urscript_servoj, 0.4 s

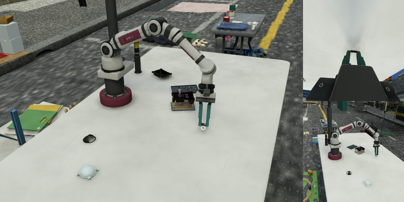R joints 6 58 71 -36 57 -109, 516 -121 802, 5 -27 -96, 98 19 -1, 19. Camera 815 -1242 1535, -39 79 -47, 91 42 -4
servoj([0.1077, 1.0036, 1.2353, -0.6264, 0.9994, -1.9054])
rq_move(193)

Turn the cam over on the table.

servoj([0.2881, 1.0760, 1.0945, -0.0480, 1.2725, -2.3680])
rq_move(200)
